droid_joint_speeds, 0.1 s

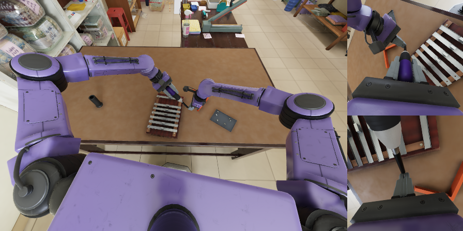R joints 90 20 64 82 -61 -61 165, 530 -20 58, 1 25 -97, 100 -5 0, 2. L joints 106 42 55 92 -23 -53 64, 536 93 169, -2 -63 -78, -51 67 -53, 31. Torso joints 757. Base. Camera 115 13 695, 47 9 -88, 19 -98 0

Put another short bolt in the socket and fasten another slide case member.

[0.00, 0.00, 0.00, 0.00, 0.00, 0.00, 0.00, 1.00, 0.00, 0.00, 0.00, 0.00, 0.00, 0.00, 0.00, 0.78, 0.000, 0.000, 0.000, 0.00]
